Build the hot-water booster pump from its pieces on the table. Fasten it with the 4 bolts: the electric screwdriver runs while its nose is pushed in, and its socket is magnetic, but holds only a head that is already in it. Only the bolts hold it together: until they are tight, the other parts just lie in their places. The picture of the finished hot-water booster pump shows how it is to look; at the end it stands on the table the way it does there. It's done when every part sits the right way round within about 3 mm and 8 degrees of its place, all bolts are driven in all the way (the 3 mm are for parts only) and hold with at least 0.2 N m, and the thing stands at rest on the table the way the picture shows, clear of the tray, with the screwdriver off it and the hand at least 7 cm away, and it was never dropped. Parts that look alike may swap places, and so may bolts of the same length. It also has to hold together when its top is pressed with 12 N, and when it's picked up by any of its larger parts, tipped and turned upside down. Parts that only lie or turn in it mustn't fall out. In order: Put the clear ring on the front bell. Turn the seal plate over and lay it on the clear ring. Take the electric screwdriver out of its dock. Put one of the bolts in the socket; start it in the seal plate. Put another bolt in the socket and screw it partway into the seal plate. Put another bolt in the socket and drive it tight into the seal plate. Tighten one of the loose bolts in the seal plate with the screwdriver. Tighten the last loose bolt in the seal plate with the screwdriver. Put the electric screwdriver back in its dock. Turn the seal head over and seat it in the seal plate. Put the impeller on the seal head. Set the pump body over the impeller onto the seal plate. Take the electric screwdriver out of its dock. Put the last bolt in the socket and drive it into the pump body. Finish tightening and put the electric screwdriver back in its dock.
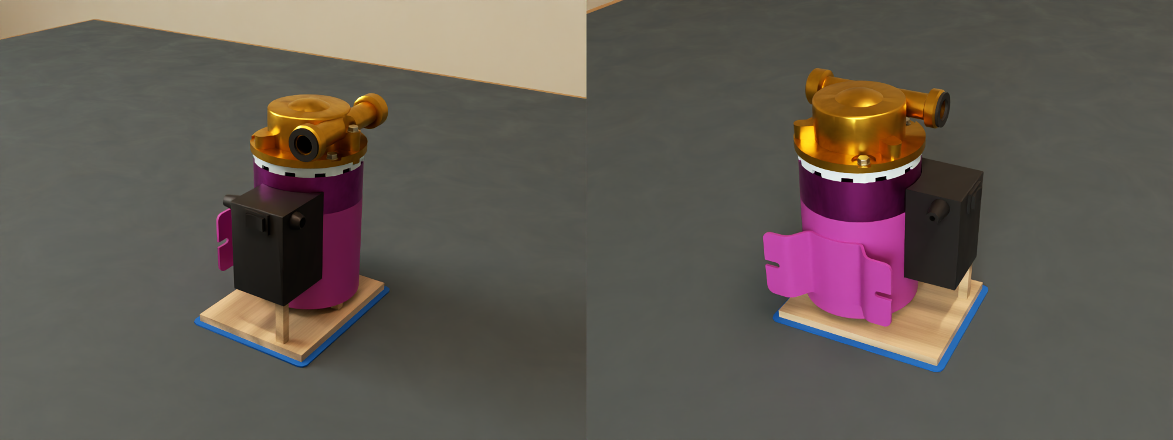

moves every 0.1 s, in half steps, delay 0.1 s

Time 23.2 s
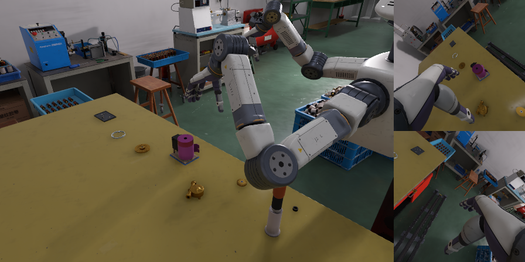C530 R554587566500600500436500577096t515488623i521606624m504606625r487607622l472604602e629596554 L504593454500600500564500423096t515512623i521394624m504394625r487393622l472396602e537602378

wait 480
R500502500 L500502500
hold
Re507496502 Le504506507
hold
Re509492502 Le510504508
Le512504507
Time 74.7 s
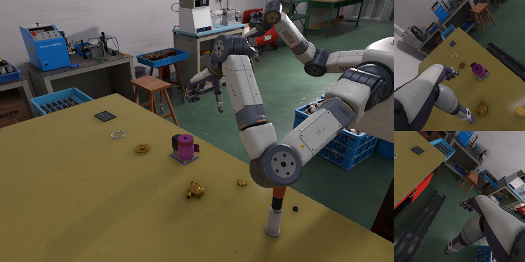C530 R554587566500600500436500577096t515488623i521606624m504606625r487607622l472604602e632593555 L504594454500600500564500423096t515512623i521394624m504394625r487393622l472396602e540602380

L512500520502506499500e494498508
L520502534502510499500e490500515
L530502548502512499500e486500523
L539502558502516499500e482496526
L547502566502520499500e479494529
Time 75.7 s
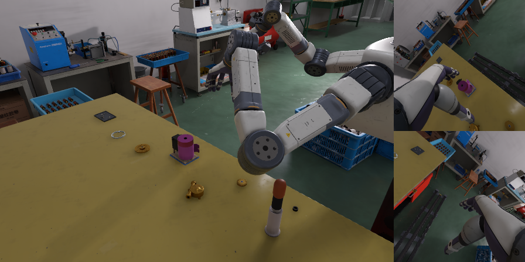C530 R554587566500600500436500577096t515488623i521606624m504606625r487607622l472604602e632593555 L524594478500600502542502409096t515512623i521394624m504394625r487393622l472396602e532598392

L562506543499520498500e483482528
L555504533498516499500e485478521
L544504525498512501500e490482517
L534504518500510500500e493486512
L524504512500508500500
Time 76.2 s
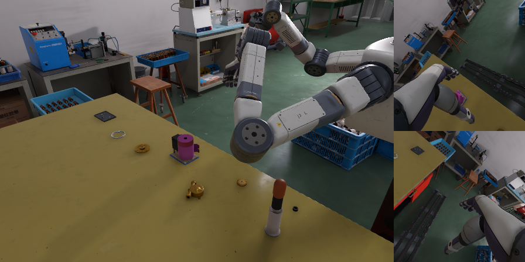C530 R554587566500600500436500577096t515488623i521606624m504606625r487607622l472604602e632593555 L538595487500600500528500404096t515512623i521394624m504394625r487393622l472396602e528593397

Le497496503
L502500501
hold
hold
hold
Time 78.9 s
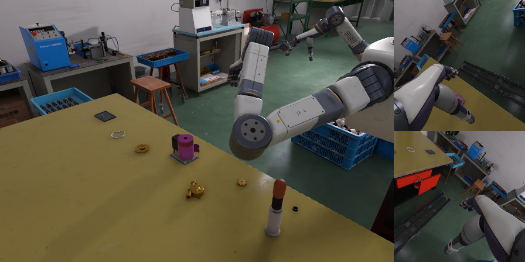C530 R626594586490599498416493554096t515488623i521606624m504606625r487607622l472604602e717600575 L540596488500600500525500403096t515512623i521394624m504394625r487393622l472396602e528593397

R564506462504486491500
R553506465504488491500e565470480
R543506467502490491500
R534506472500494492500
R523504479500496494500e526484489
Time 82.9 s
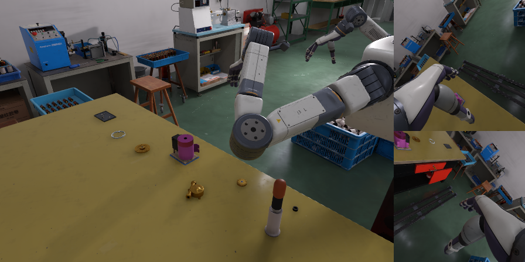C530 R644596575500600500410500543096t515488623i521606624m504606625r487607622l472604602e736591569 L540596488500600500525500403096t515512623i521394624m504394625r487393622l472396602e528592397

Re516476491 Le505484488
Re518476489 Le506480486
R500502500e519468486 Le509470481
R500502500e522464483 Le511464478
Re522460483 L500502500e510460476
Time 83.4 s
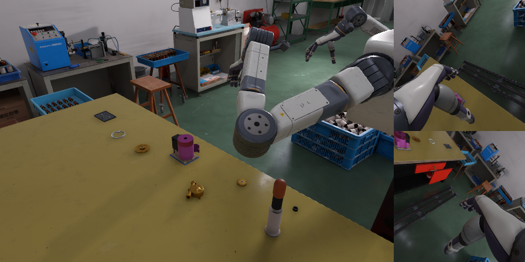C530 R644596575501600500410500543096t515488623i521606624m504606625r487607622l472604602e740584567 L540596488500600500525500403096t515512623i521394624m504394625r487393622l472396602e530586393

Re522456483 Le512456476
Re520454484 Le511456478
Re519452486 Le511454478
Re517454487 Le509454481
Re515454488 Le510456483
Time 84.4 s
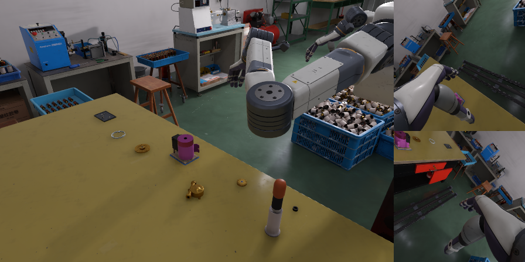C530 R644596575500600500410500543096t515488623i521606624m504606625r487607622l472604602e747563561 L540596488500600500525500403096t515512623i521394624m504394625r487393622l472396602e535565384

R500498500
L500498500e501486498
hold
hold
hold
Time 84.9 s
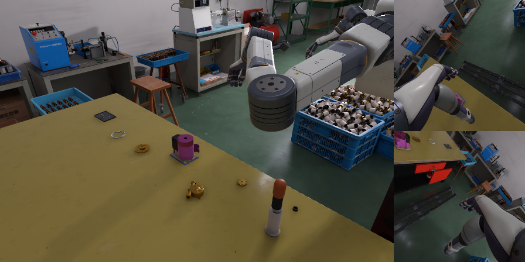C530 R644596575500600500410500543096t515488623i521606624m504606625r487607622l472604602e747560561 L540596488500600500525500403096t515512623i521394624m504394625r487393622l472396602e535562383

hold
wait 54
Ri499500500m500490500r500497501
Ri497500500m500466493r500476499l501488505
Ri495500500m501445471r501442481l504457504
Ri495500500m502450457r502439455l507437481
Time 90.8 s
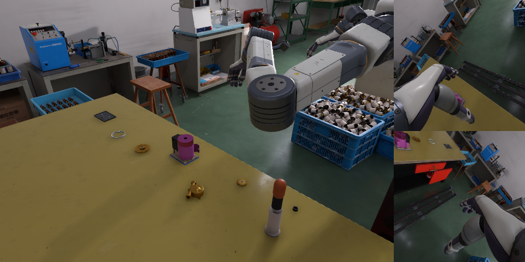C530 R644596575500600501410500543086t515488623i518605624m504571617r487579620l473589608e747560561 L540596488500600500525500403096t515512623i521394624m504394625r487393622l472396602e535562383

Rm502472461r503461449l506449456
Rm501491479l503476456
Rm501497492l500498475
Rm500500494l500501494
Rr500500496l500501497
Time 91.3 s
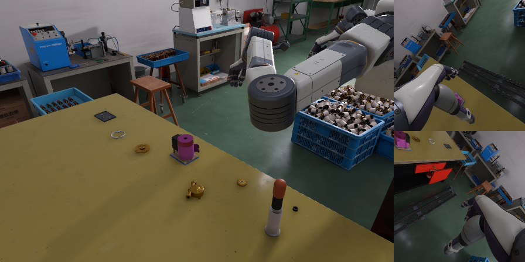C530 R644596575500600501410500543071t515488623i515605624m506543578r490540569l478538562e747560561 L540596488500600500525500403096t515512623i521394624m504394625r487393622l472396602e535562383

B501500501
Rr500500498l501500498 B502500505
B505500512
B509500519
B513501526
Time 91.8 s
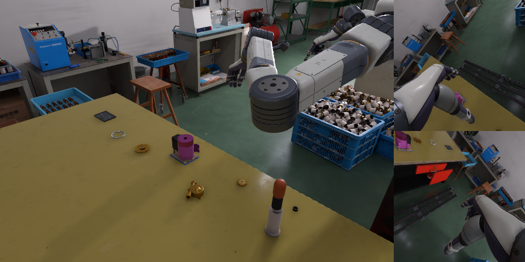C530 R639596575500600501408500540072t515488623i515605624m506544574r490540566l479539560e743560565 L538596486500600500528500404096t515512623i521394624m504394625r487393622l472396602e536562381

B517501533
B520500540
B524499546
B528498552
B531497557
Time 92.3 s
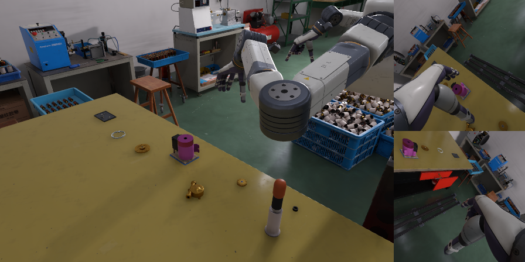C530 R613596579500600501403500526072t515488623i515605624m506544574r490540566l479539560e718560584 L526596476500600501542501409096t515512623i521394624m504394625r487393622l472396602e540562372

B535496562
B539493567
B542490571
B545488575
B548485579
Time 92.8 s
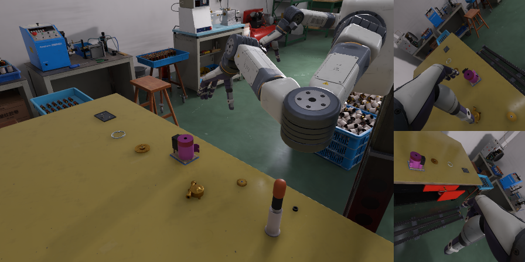C530 R571596582500600501400500502072t515488623i515605624m506544574r490540566l479539560e671560611 L512596460500600501563501422096t515512623i521394624m504394625r487393622l472396602e550562363

B549480582
B551476586
B552472588
B551469588
B550465590
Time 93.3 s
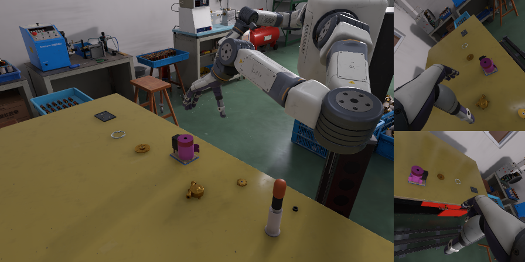C530 R522596578500600501404500472072t515488623i515605624m506544574r490540566l479539560e609560636 L502596444500600501583501444096t515512623i521394624m504394625r487393622l472396602e568562363

B548461591
B544458590
B542456590
B539455589
B534454586
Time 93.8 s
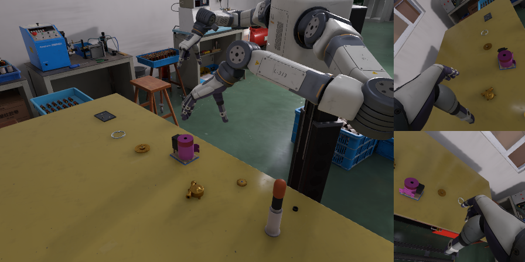C530 R483596568500600501416500445072t515488623i515605624m506544574r490540566l479539560e556560648 L502596434499600500596501471096t515512623i521394624m504394625r487393622l472396602e587562373

B528454583
B525455581
B521457576
B517459573
B514461570
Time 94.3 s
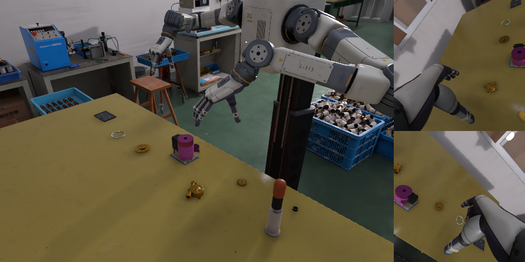C530 R453596551500600501437500422072t515488623i515605624m506544574r490540566l479539560e492560648 L513596429499600500600501502096t515512623i521394624m504394625r487393622l472396602e614562400

B511464565
B507468559
L502500499 B505472554
B504475548
B503478542
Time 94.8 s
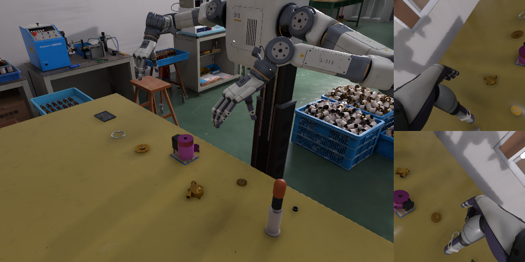C530 R442596536500600501455500411072t515488623i515605624m506544574r490540566l479539560e459560640 L525596430499600500597501522096t515512623i521394624m504394625r487393622l472396602e630562422

B501482535
B500487528
B500490521
B500493515
B500496508
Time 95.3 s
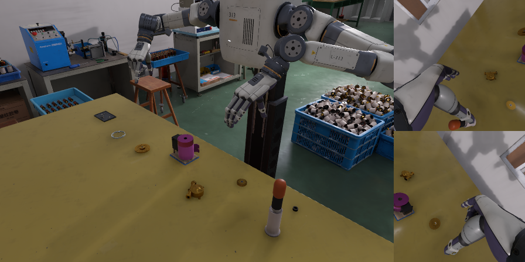C530 R440596529499600500463500407072t515488623i515605624m506544574r490540566l479539560e447560634 L533596432499600500595501531096t515512623i521394624m504394625r487393622l472396602e637562434

hold
hold
hold
hold
hold
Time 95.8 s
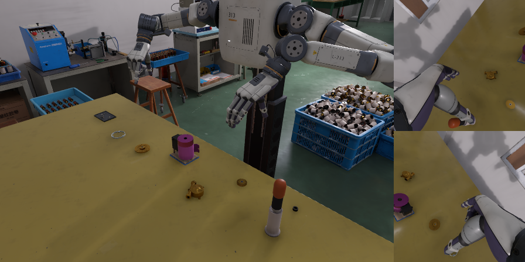C530 R439596529499600500464500407072t515488623i515605624m506544574r490540566l479539560e446560634 L533596431500600500595500532096t515512623i521394624m504394625r487393622l472396602e638562434

hold
hold
hold
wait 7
R496504501500502500500t500506502i500488502
R484520509500508500500t500512501i500483498
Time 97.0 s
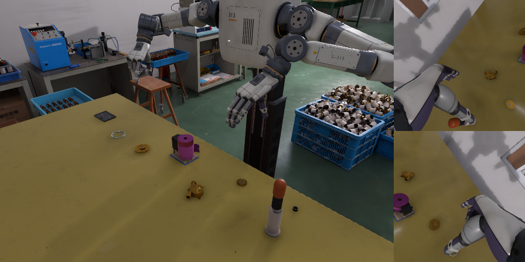C530 R439596529499600500464500407072t515488623i515605624m506544574r490540566l479539560e446560634 L533596431500600500595500532096t515512623i521394624m504394625r487393622l472396602e638562434

R471538514500516500500i500484496
R457556518500526500500t500511499i500487487
R449568518500532500500t500509495i501488485
R441574520500536500500t500511489i501489488
R437578521500538500500t500512483i501490494
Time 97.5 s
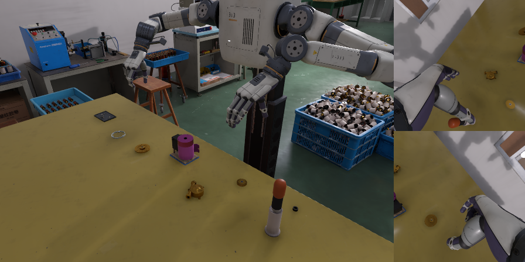C530 R430608533500600501446501416040t515506622i516578611m506544574r490540566l479539560e449560636 L533596432500600500595500532096t515512623i521394624m504394625r487393622l472396602e638562434

R434580524501538502500t501510487i501491499
R435582526501538502500t501511492i502488500
R435586528501538502500t501511497i501489500
R438588525501538502500t501512499i500495500
R438590523501538502500i500497500
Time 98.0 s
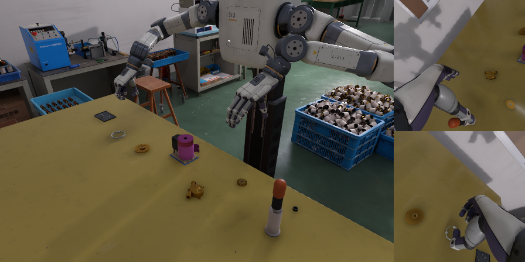C530 R413629540500600501421500438015t517523606i518563608m506544574r490540566l479539560e451571635 L533596432500600500595500532096t515512623i521394624m504394625r487393622l472396602e638562434

R436590522500540500500t501505500
R436588522498540501500t500501500i501497499r500500499
R440582523499538502500t500505497i502489495m500500498r500501498l500500498
R446576523501534502500t501514493i503483490m500500497r500500497l500500497
R450568520501532502500t503519489i504482488m500500497r500500497l501500497
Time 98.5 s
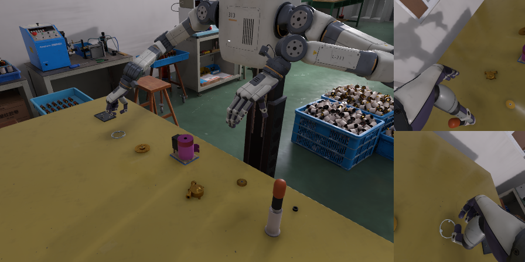C530 R397652546500600500405500468003t517532605i519555605m506544573r490540565l479539559e456588627 L533596431500600500595500532096t515512623i521394624m504394625r487393622l472396602e638562434

R455560517501528502500t500499502i498509504m500500502r500500502l500500501
R461552511501522502500i498511506r500500502
R467542507501518502500i498510505m500500502
R475530507501514502500m500500501
R487514504
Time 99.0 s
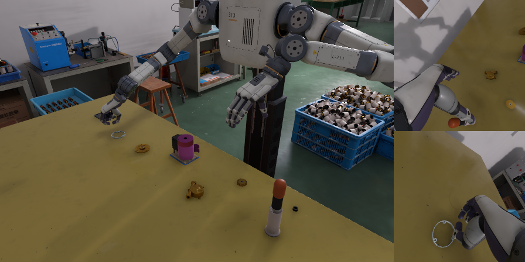C530 R387666549500600500401500488003t518534606i518560608m506544574r490540566l479539559e458596619 L533596431500600500595500532096t515512623i521394624m504394625r487393622l472396602e638562434

hold
R500500500500500500500
hold
hold
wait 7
R499510498
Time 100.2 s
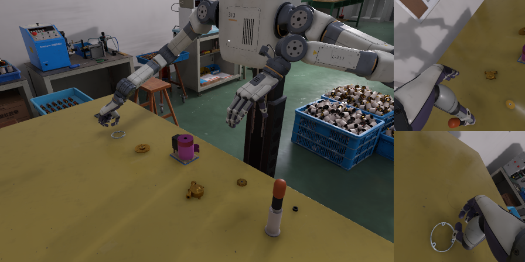C530 R386667550500600500400500490003t518534606i518561608m506544574r490540566l479539559e458597618 L533596431500600500595500532096t515512623i521394624m504394625r487393622l472396602e638562434

R500530494500498500500
R502546493
R501550496
R499546498
R499538498e502510485
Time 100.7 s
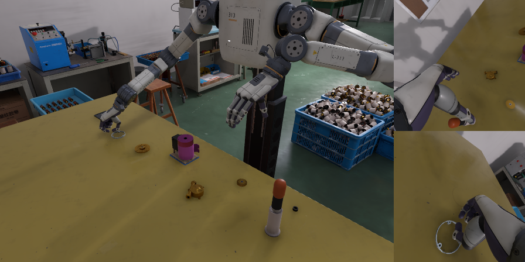C530 R386676549500600501401500489003t518534606i518561608m506544574r490540566l479539559e459600615 L533596431500600500595500532096t515512623i521394624m504394625r487393622l472396602e638562434

R500524500
hold
R500502500
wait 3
R500502500
R500504500
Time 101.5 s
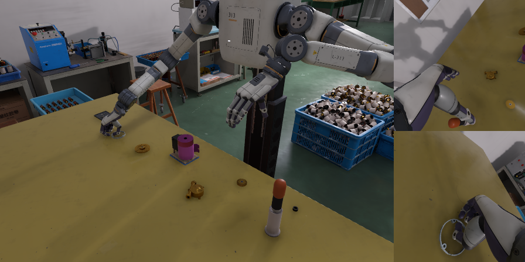C530 R386680549500600500401500489003t518534606i518561608m506544574r490540566l479539559e459602612 L533596431500600500595500532096t515512623i521394624m504394625r487393622l472396602e637562434

R500504500
R500504500t500504500i500495500
hold
hold
Ri501495500
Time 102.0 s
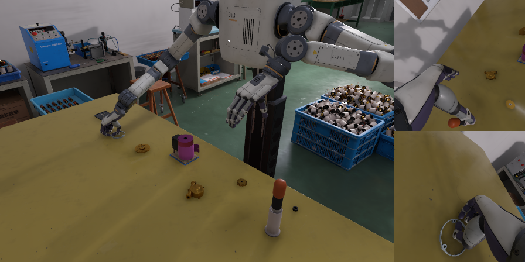C530 R386680549499600500401499489000t518537606i518557608m506544574r490540566l479539559e459602612 L533596431500600500595500532096t515512623i521394624m504394625r487393622l472396602e637562434

Rt500501500
Rt500501500i501496500
Rt500500499i500498499
Rt501509495i501491495m500500498r500501498l500501498
Rt502517489i503484489m500500497r500500497l501500497
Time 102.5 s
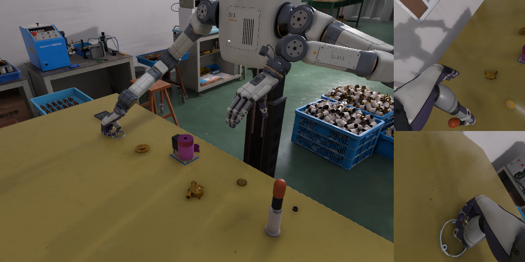C530 R386680549499600500401499489000t518538606i519553607m506544574r490540566l479539559e459602612 L533596431500600500595500532096t515512623i521394624m504394625r487393622l472396602e637562434

Rt503520486i504482486m500500497
R500504500m500500497r500500497l501501497
Rt504521486i504480485m500500497r500500497l501500498
Rm500500497l500500498
R499504502t504521485m500500497r499500497l500500498
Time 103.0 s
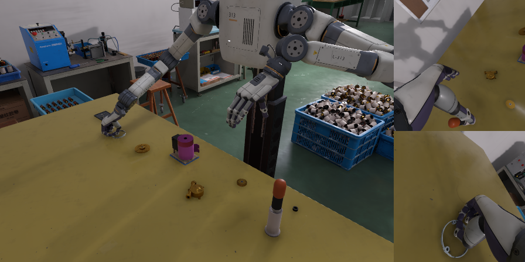C530 R386680548499600500401499489000t517539605i519552607m506544570r491540561l479540555e459602612 L533596431500600500595500532096t515512623i521394624m504394625r487393622l472396602e638562434

Rm500500497l500500498
R501504502i505481484m500500497r500501497l500501498
Rm500500497r500501498l500501498
Rm500500497
Rm500501498r500501499l500501499
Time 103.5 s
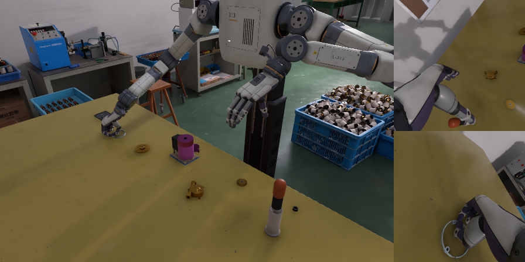C530 R386680548499600500401499489000t517539606i519551608m506544565r490541557l479540552e459602612 L533596431500600500595500532096t515512623i521394624m504394625r487393622l472396602e638562434

Rl500501499
Rm500501499r500501499
Rr499501499
hold
Rr499501499
hold
Rr500501500e564562470
R499502502
